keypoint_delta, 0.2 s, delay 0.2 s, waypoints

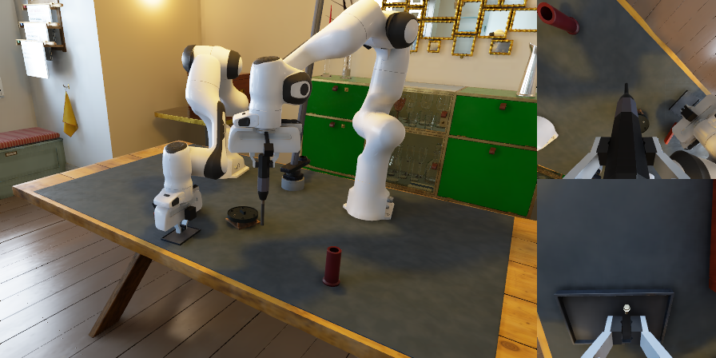R -275 612 1146, 1 100 1, 44 -1 90, 8. L -4 343 1039, -1 100 0, -99 -1 -12, 32. Camera 633, 1 35 94, 100 -3 0

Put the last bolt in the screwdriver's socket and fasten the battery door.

R501504501496500494500501502 L499499501533500503469499496
